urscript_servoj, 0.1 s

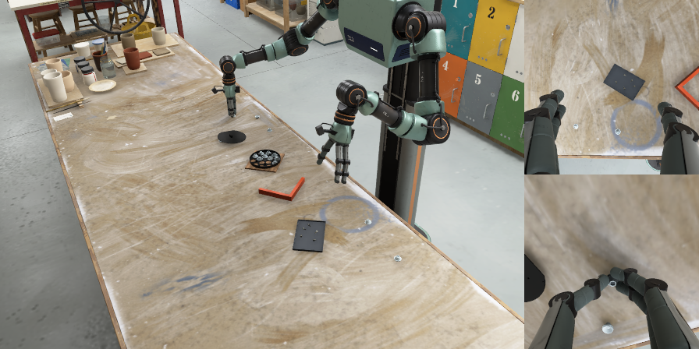R joints 11 41 64 44 -80 96, 442 -550 32, 3 4 -100, -41 -91 -5, 5, tips 0 -12 145, 12 6 146, -12 13 147. L joints 12 30 120 25 -108 92, 503 358 257, 36 10 -93, -14 -98 -16, 126, tips 0 75 145, 12 -74 147, -12 -74 147. Torso joints 781. Base. Camera 1210 1394 1108, -35 -75 -57, -89 46 -6
servoj([0.1901, 0.7224, 1.1124, 0.7670, -1.3995, 1.6815]) # right
rq_move(246) # right
set_thumb([0.000, -0.012, 0.145]) # right
set_index([0.012, 0.006, 0.146]) # right
set_middle([-0.012, 0.013, 0.147]) # right
servoj([0.2091, 0.5303, 2.0861, 0.4440, -1.8777, 1.6101]) # left
rq_move(0) # left
set_thumb([0.000, 0.075, 0.145]) # left
set_index([0.012, -0.074, 0.147]) # left
set_middle([-0.012, -0.074, 0.147]) # left
set_torso([0.781])
set_base([0.000, 0.000, 0.0000])

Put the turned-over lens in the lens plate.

servoj([0.1361, 0.7632, 1.2459, 0.7917, -1.4270, 1.7618]) # right
rq_move(250) # right
set_thumb([0.000, -0.011, 0.145]) # right
set_index([0.012, 0.007, 0.146]) # right
set_middle([-0.012, 0.011, 0.146]) # right
